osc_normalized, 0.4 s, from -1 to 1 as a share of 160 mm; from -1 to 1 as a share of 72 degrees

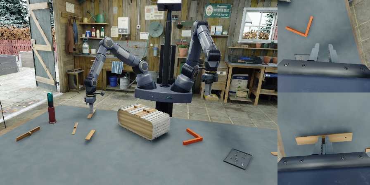R 415 -482 28, 0 0 -100, 98 21 0, 7. L 452 298 254, -1 0 -100, -85 53 1, 24. Base. Camera 1640 137 567, -94 -21 -28, -22 97 3

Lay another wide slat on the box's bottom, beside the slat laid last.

[0.051, 0.295, 0.382, 0.019, 0.006, -0.097, 1.00, 0.000, 0.000, 0.000, 0.000, 0.000, 0.000, 0.57, 0.000, 0.000, 0.000]
